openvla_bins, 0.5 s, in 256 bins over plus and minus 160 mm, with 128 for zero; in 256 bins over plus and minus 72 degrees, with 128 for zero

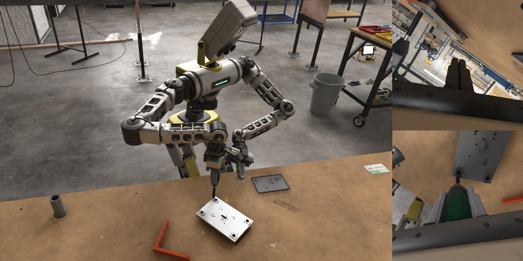R 73 179 1111, -1 83 56, -30 53 -79, 35. L 187 192 1217, -5 77 -64, 91 30 28, 2. Base. Camera 925, 2 -82 -57

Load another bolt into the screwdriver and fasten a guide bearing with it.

128 129 128 128 128 128 58 119 124 125 113 153 107 0 128 128 128
